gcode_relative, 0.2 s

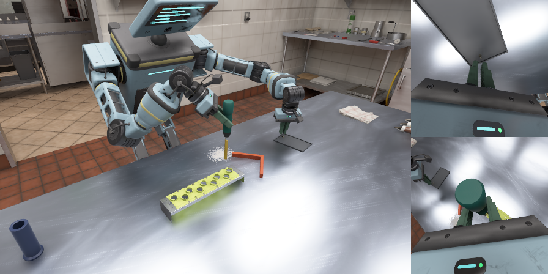R 625 -15 238, 47 56 -69, 77 -64 0, 29. L 550 414 33, -17 12 -98, -55 -84 0, 8. Base. Camera 1175 -518 601, -70 52 -49, 60 80 0

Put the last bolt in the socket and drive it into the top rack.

T1 G91 G1 X0.0 Y0.0 Z0.0 A0.0 B0.0 C0.0 S0.0
T2 G91 G1 X-0.6 Y0.5 Z-0.8 A0.0 B0.1 C0.1 S9.0
